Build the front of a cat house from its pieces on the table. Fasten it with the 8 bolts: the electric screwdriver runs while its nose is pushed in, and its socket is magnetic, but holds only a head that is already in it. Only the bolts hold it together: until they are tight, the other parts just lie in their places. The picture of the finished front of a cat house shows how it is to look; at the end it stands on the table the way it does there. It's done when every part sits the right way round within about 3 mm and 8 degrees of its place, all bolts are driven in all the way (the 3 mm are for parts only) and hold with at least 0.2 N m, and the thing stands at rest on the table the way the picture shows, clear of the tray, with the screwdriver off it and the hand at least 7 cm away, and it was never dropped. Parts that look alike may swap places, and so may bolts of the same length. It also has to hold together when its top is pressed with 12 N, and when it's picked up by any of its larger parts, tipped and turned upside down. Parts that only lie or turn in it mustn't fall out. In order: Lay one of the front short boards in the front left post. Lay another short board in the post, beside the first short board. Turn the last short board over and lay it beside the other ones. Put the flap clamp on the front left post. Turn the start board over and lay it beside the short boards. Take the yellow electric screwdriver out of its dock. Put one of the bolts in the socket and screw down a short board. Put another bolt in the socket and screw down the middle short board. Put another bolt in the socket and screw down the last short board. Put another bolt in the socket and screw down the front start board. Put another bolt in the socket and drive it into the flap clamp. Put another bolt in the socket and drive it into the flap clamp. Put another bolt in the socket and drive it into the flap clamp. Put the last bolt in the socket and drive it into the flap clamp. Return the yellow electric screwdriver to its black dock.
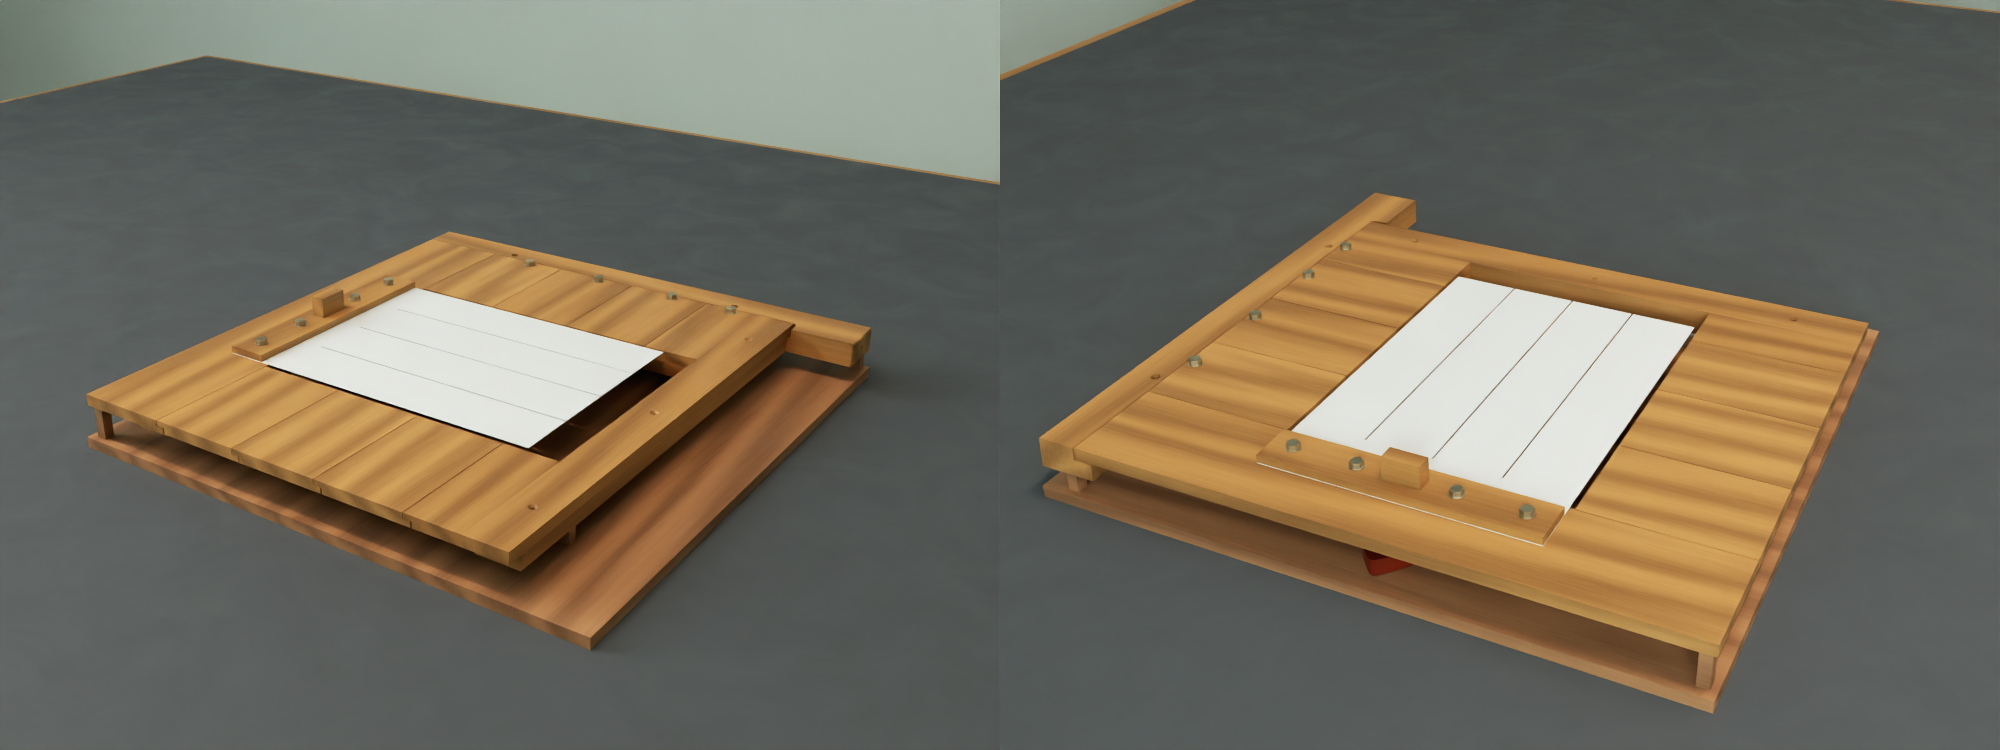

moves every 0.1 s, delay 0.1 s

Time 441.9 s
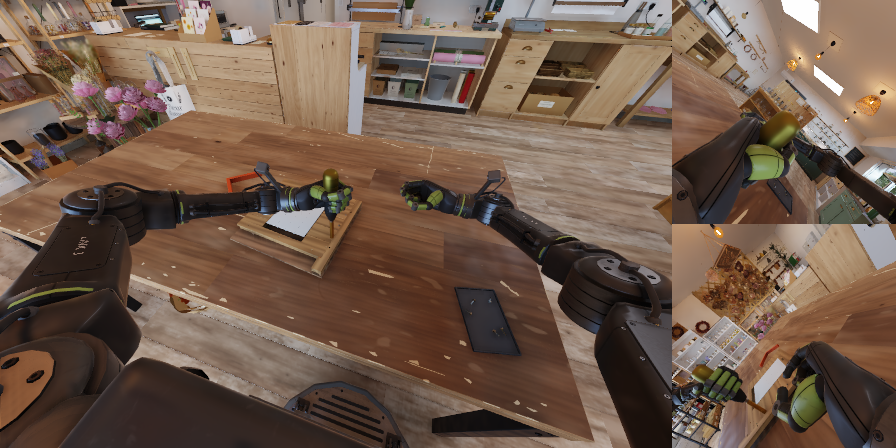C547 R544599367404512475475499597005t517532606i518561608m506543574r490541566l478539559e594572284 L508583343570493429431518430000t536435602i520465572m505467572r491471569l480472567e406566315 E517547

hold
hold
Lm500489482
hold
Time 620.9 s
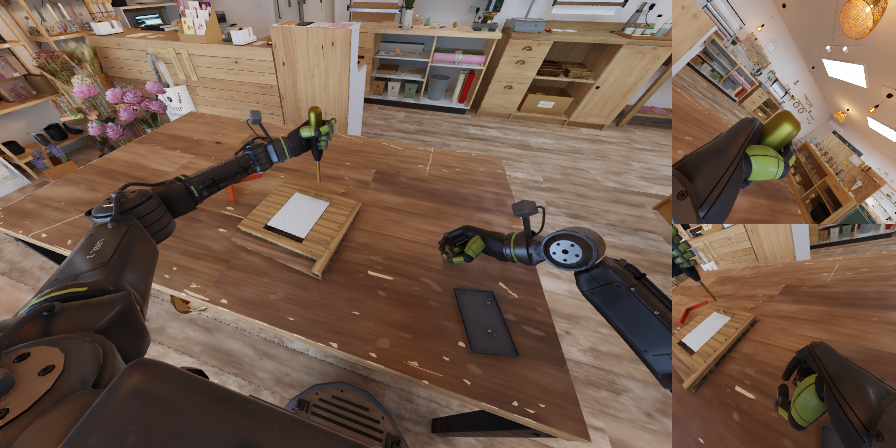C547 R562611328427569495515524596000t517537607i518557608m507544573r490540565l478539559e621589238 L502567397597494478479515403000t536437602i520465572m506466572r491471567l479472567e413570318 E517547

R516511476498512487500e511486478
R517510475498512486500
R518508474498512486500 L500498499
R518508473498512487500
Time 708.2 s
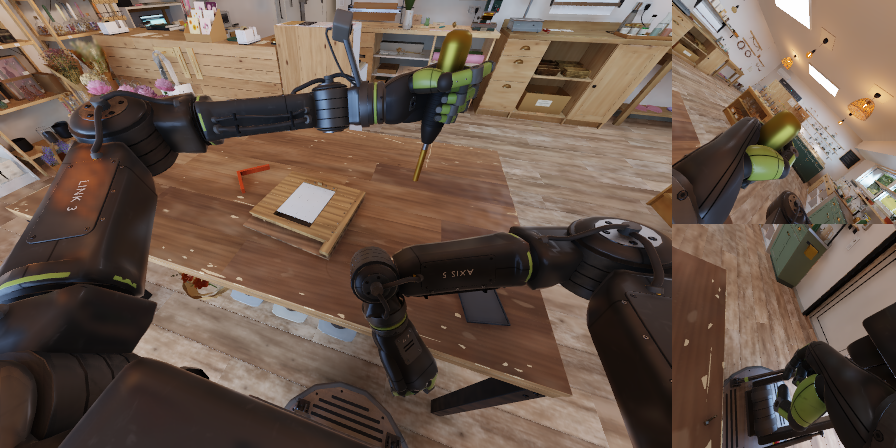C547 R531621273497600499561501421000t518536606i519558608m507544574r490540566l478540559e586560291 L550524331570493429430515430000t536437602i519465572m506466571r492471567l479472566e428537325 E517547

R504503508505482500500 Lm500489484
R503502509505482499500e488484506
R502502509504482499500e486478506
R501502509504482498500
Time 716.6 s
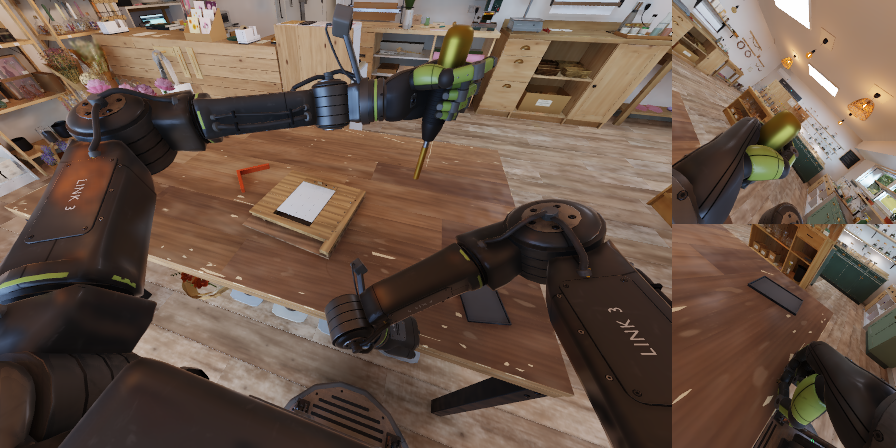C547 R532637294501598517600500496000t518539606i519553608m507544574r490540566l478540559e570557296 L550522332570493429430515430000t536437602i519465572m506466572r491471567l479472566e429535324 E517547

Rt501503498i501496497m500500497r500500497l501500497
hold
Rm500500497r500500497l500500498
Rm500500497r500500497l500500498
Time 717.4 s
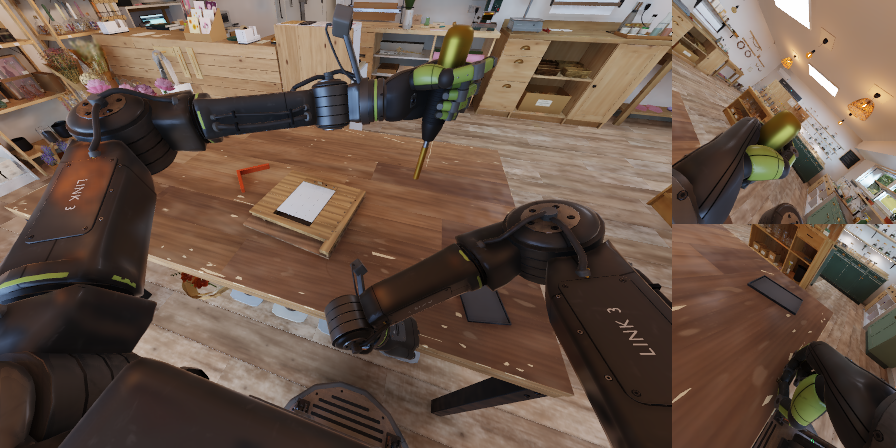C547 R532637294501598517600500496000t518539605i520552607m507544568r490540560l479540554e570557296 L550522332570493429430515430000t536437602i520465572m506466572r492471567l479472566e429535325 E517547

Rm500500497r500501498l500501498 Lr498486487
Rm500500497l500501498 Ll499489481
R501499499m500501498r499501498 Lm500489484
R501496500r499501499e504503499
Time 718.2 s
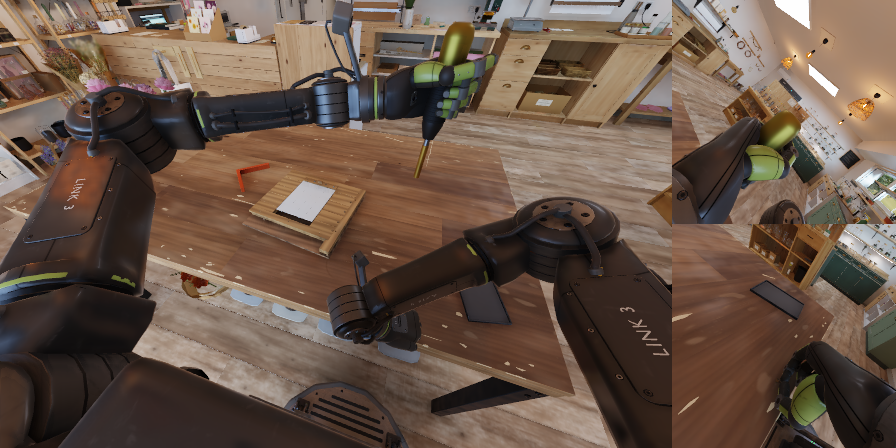C547 R533634298501599517600500496000t518540605i520552607m507545563r490543556l478542551e572556296 L550522332570493429430515430000t536437602i520465572m505466572r491471567l479472566e429535324 E517547

R509493528
R509493530 Lr498485488
R508493528
R506494521
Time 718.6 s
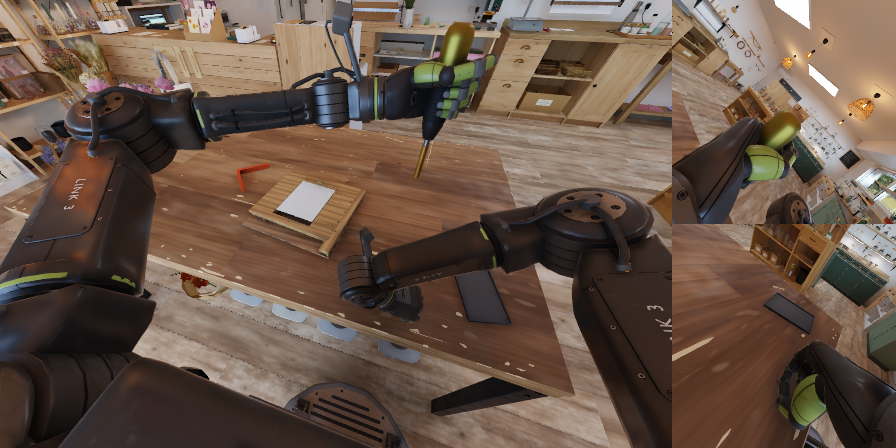C547 R537631310501599517600500496000t517539606i519552608m507545563r490543556l478542551e575551295 L550522331570493429430515430000t536437602i520465572m505466572r491471567l479472566e428535324 E517547

R504496513
Ll500489481
Lm501489484
R501499499501500500500
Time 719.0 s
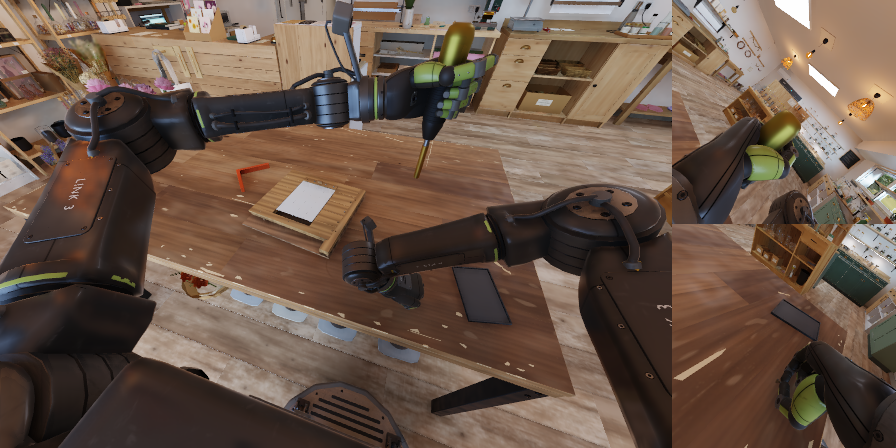C547 R538630315501599517600500496000t517539606i519552608m507545563r490543556l478542551e576550294 L550522331570493429430515430000t536437602i520465572m505466572r491471567l479472566e428535324 E517547

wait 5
Lm500489483
hold
Li501491485
hold
hold
hold
Li501492484
Lm499489484
hold
hold
R500498499
R500496499 Li502492484m500489484
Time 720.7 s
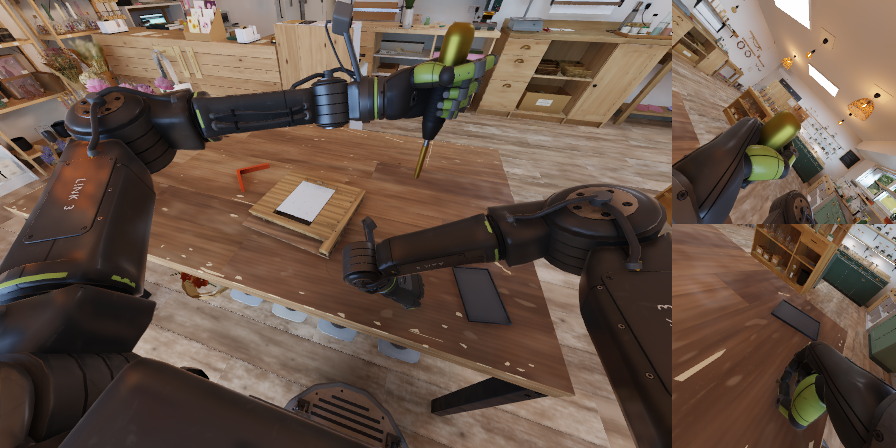C547 R538630315501598518600500496000t517539606i519552608m507545563r490543556l478542551e576550294 L550522331570493429430515430000t536437602i519465572m505466571r491471567l479472566e428535324 E517547

R500494499
R501491500501498502500
R501488501503496504500
R502487502505494506500
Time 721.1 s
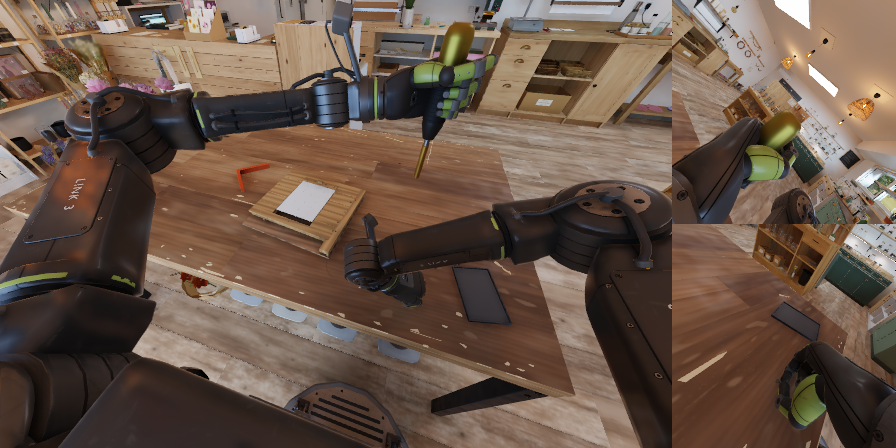C547 R538627316499598519600502498000t517539606i519552608m507545563r490543556l478542551e577548294 L550522331570493429430515430000t536437602i520465572m505466571r491471567l479472566e429535324 E517547

R502488504507491509500
R502489505509489511500
R502489505510488511500
R503490506510488512500
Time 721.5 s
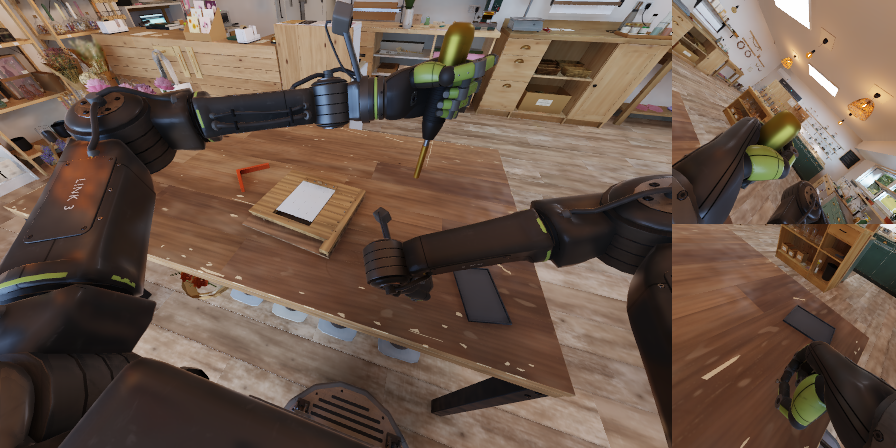C547 R538622319483594528598514513000t517539606i519552608m507545563r490543556l478542551e586544290 L550522331570493429430515430000t536437602i520465572m505466571r491471567l479472566e428535324 E517547

R503490506509488512500
R503490506509488512500
R502490506510488512500 Lm501489484
R502491506510489512500
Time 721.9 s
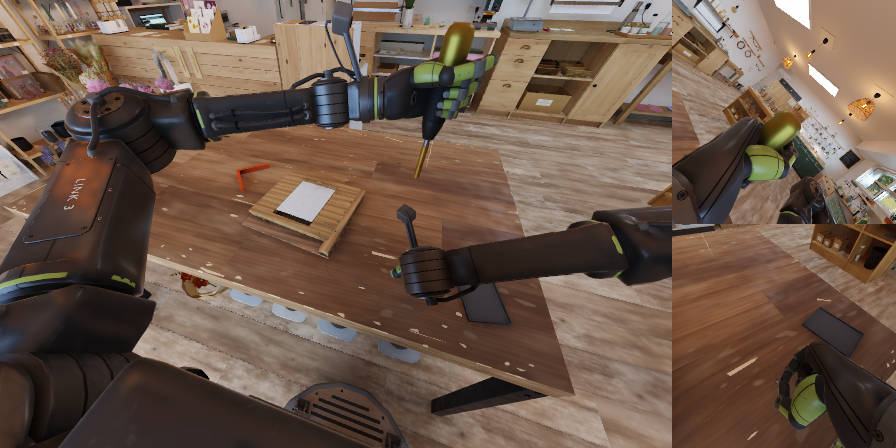C547 R538618322461585535590528533000t517539606i519552608m507545563r490543556l478542551e599542283 L550522331570493429430515430000t536437602i520465572m505466571r491471567l479472566e428535324 E517547

R503491506509489511500
R503491507509488511500 Lm500489484
R502491507510488512500
R502491507510488512500
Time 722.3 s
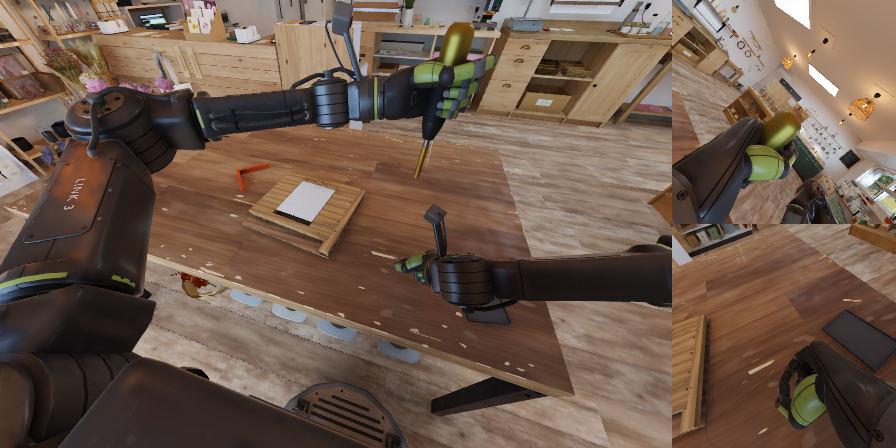C547 R538614326441571538577536552000t517539606i519552608m507545563r490543556l478542551e611544273 L550522331570493429430515430000t536437602i520465572m506466571r491471567l479472566e428535324 E517547

R502490507510488512500i501496498
R502490508510488512500
R502491508510489512500 Lr499486487
R501491507509489512500t501504498
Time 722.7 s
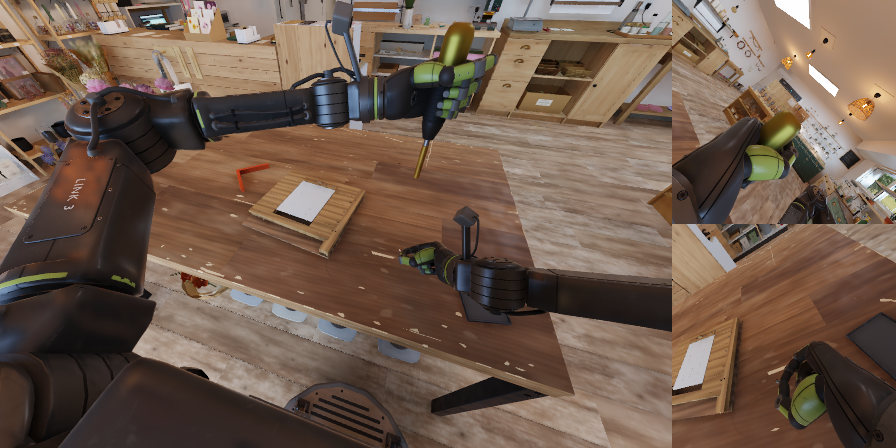C547 R538610329423554535559539570000t517539606i519552608m507545563r490543556l478542551e621549261 L550522332570493429430515430000t536437602i520465572m506466571r491471567l479472566e428535324 E517547

R501491508509488512500e511522478
R501491509510488512500e509527480
R501492509510488512500e505525485
R500492508509488512500
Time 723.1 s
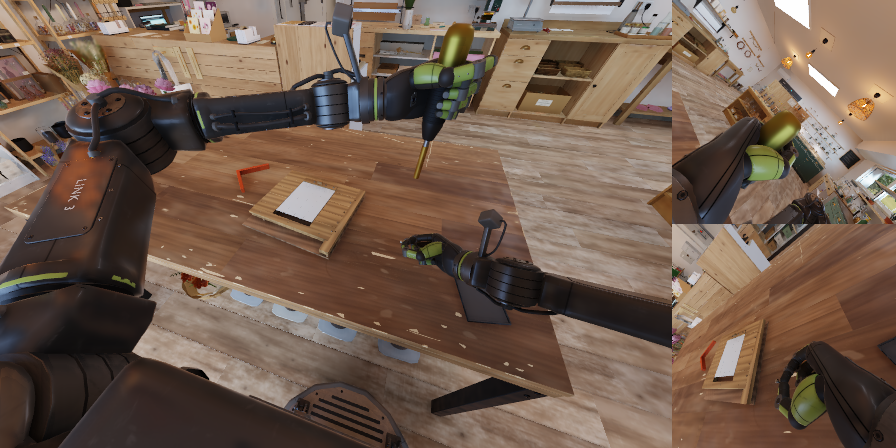C547 R538606333410535526539538584000t518539606i520552608m507545563r490543556l478542551e625557252 L550522332570493429430515430000t536437602i520465572m506466571r492471567l479472566e428534325 E517547

R500489509510489512500
R500492508510489512500 Lr498485488
R500492508509488512500e495503510 Li501492483
R500491509509488512500e492494518
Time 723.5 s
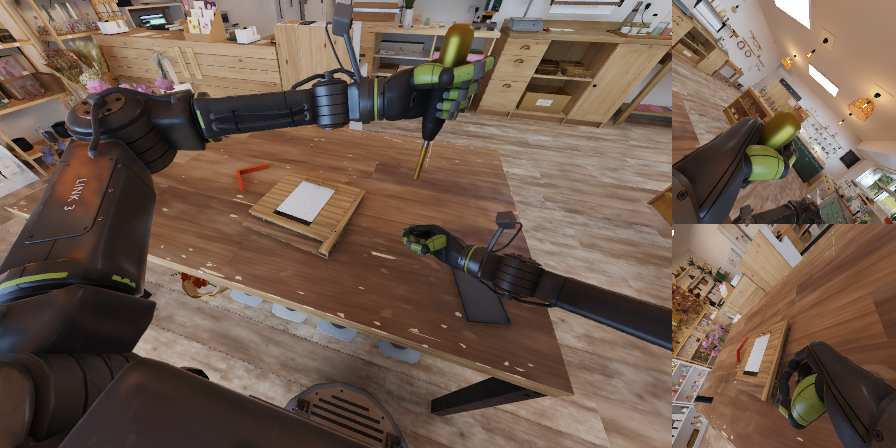C547 R538602336402516513517530594000t518539606i520552608m507545563r490543556l478542551e626564250 L550522332570493429430515430000t536437602i520465572m506466571r491471567l479472566e428535325 E517547

R500489511510489512500 Lm499489484
R499490509510488512500
R499491508510488512500
R499490508509488512500 Lm500489484
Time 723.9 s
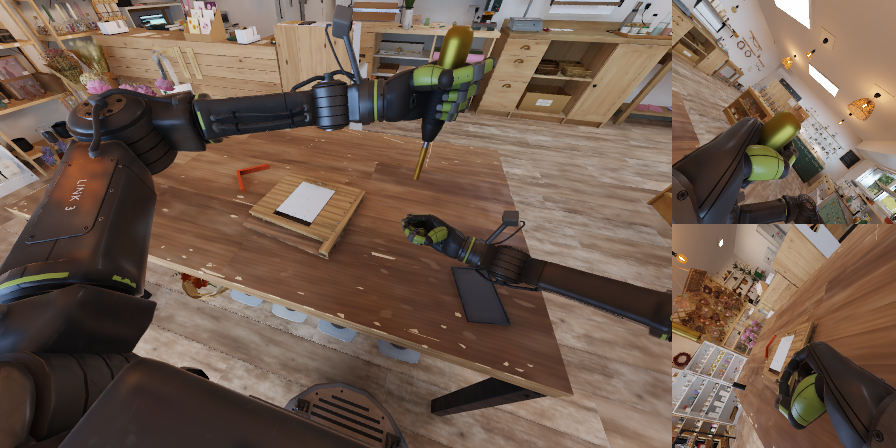C547 R538598340400498496496517598000t518539606i520552608m507545563r490543556l478542551e622563258 L550523331570493429430515430000t536437602i519465572m505466571r491471567l479472566e428535324 E517547

R498490508509489512500
R498490507508490510500
R499489505506492508500
R499489503504495505500
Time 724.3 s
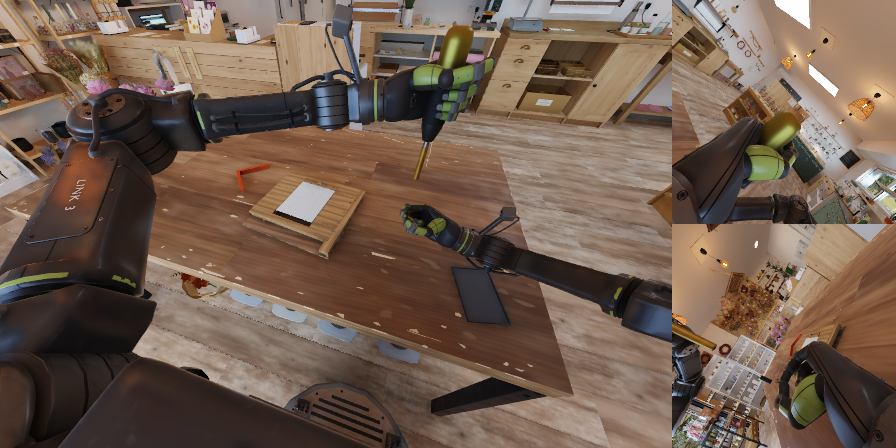C547 R538593343404484479478503598000t518539606i520551608m507545563r490543556l478542551e615568266 L550523331570493429430515430000t536437602i519465572m505466571r491471567l479472566e428535324 E517547

R499491501 Li502492484
R500494500501500501500
hold
hold
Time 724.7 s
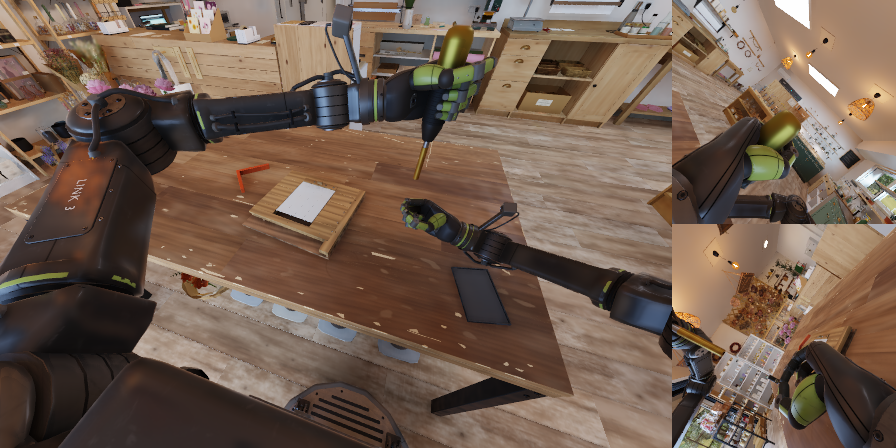C547 R538591343405481476476500597000t518539606i520551608m507545563r490543556l478542551e613568269 L550522331570493429430515430000t536437602i520465572m505466571r491471567l479472566e428535324 E517547

R499499499
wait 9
Lm501489484
hold
hold
hold
hold
hold
R499499499500501500500 L499500499
R499499499500504500500 L499504499m500489484
R500499498500505500500 L499510499
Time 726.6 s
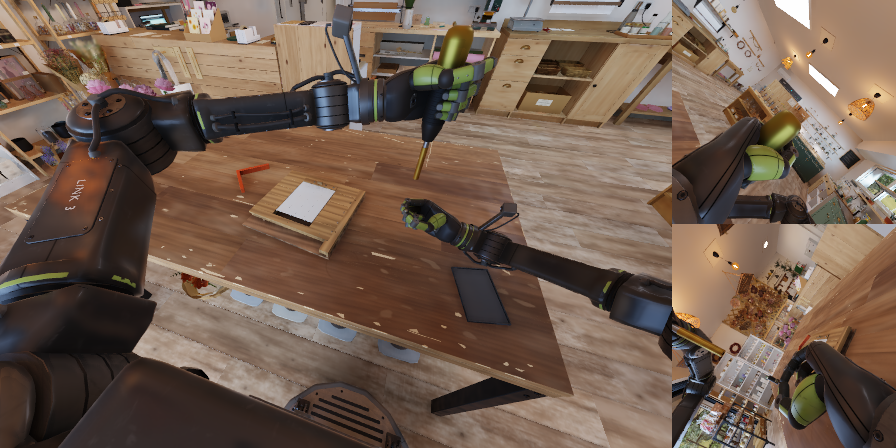C547 R537591343405481477476500597000t518539606i520551608m507545563r490543556l478542551e613569268 L550523331570493429430515430000t536437602i520465572m506466571r491471567l479472566e428536324 E517547

L500519498i501492484
R500499499500501500500 L500527499
L500529499
L499526499m499489485
